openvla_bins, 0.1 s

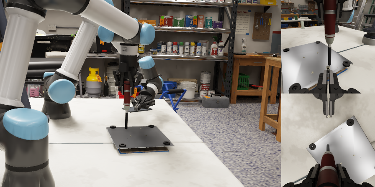R -56 -17 1519, -4 98 20, 93 10 -36, 32. L -12 62 1653, -34 42 -84, -94 -10 33, 2. Camera 485, 4 -98 -19

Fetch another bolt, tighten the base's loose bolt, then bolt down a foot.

130 119 129 128 130 129 66 128 128 128 128 128 128 0
